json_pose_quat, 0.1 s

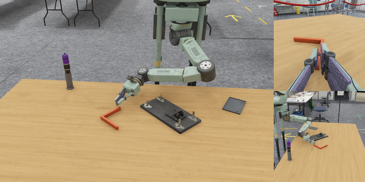R 683 -332 52, 83 -49 -27, -51 -86 0, 5. Base. Camera 1839 -107 788, -86 -9 -50, -10 99 -1
{"arm": {"position": [0.683, -0.332, 0.052], "rotation": [0.158, 0.769, -0.211, 0.582], "gripper": 0.005}, "base": [0.000, 0.000, 0.000]}

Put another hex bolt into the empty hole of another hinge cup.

{"arm": {"position": [0.680, -0.326, 0.064], "rotation": [0.149, 0.789, -0.215, 0.555], "gripper": 0.000}}
